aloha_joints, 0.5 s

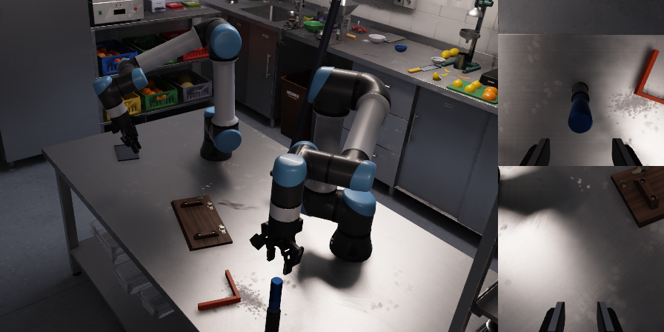R joints -20 3 111 91 82 19, 478 -394 932, -30 26 -92, 64 76 0, 30. L joints -31 1 98 99 90 -31, 553 560 1044, 0 -1 -100, 0 -100 1, 57. Camera 1267 1269 1892, -56 -67 -50, -79 62 5
[-0.548, 0.019, 1.716, 1.735, 1.564, -0.547, 0.66, -0.347, 0.053, 1.930, 1.597, 1.434, 0.326, 0.35]

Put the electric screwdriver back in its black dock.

done
